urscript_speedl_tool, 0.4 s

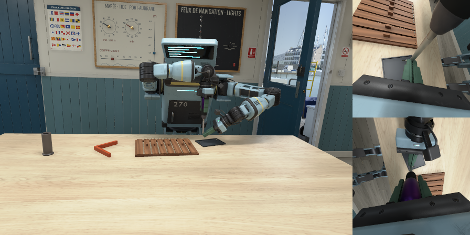R 164 240 1221, 1 100 1, 27 1 -96, 34. L 180 386 1224, -78 62 10, 3 -13 99, 2. Base. Camera 1194, 1 23 97, 100 -4 0

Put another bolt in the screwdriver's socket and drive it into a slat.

speedl(in_tool([0.000, -0.004, 0.002, 0.00, 0.00, 0.00]), a=5) # right
rq_move(255) # right
speedl(in_tool([0.002, -0.002, 0.001, 0.18, 0.00, 0.23]), a=5) # left
rq_move(255) # left
set_base([0.000, 0.000, 0.000])
